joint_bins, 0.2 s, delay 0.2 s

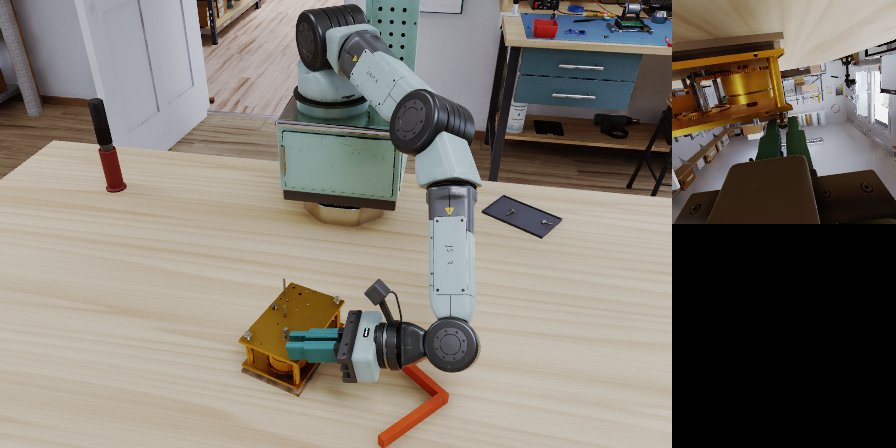R joints -39 91 -29 50 -34 88 -48, 547 26 96, -1 -98 -20, 100 0 -2, 11. Camera 1126 196 719, -81 -16 -56, -19 98 0

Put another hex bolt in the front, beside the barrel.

129 130 128 125 128 129 127 0
